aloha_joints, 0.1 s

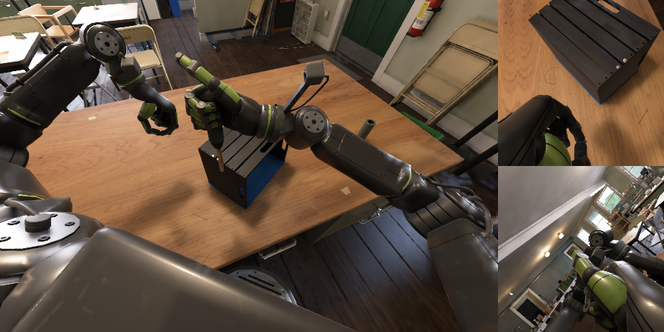R joints 66 10 -70 106 138 -21 24, 266 213 430, -81 57 11, 58 80 16, 0, tips 64 95 80, 22 35 62, 5 32 57, -11 29 54, -28 42 70. L joints 47 76 -29 105 97 -102 1, 354 386 244, -50 4 -86, -75 47 46, 0, tips 17 -40 106, 20 -53 108, 7 -43 68, -10 -42 60, -21 -41 54. Torso joints 409. Base. Camera 92 29 609, 56 20 -81, 35 -94 0
[0.816, 1.324, -0.510, 1.825, 1.694, -1.772, 0.017, 0.00, 0.017, -0.040, 0.106, 0.020, -0.053, 0.108, 0.007, -0.043, 0.068, -0.010, -0.042, 0.060, -0.021, -0.041, 0.054, 1.155, 0.182, -1.226, 1.846, 2.400, -0.372, 0.419, 0.00, 0.064, 0.095, 0.080, 0.022, 0.035, 0.062, 0.005, 0.032, 0.057, -0.011, 0.029, 0.054, -0.028, 0.042, 0.070, 0.409, 0.000, 0.000, 0.000]

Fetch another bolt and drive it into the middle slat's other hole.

[0.878, 1.209, -0.510, 1.798, 1.712, -1.825, -0.118, 0.00, 0.017, -0.042, 0.105, 0.020, -0.050, 0.106, 0.007, -0.043, 0.068, -0.010, -0.042, 0.059, -0.021, -0.041, 0.054, 1.160, 0.182, -1.227, 1.846, 2.399, -0.372, 0.420, 0.00, 0.064, 0.095, 0.080, 0.022, 0.036, 0.062, 0.005, 0.035, 0.056, -0.012, 0.032, 0.051, -0.028, 0.042, 0.069, 0.409, 0.000, 0.000, 0.000]
